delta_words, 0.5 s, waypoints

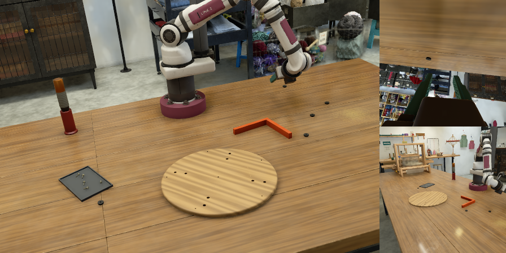R 279 567 1468, -11 53 84, -99 4 -15, 42. Camera 634, -5 45 89, 99 10 0

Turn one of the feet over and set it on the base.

R right 31 down 36 away 73 tipaway 4 cw 5 tipleft 3
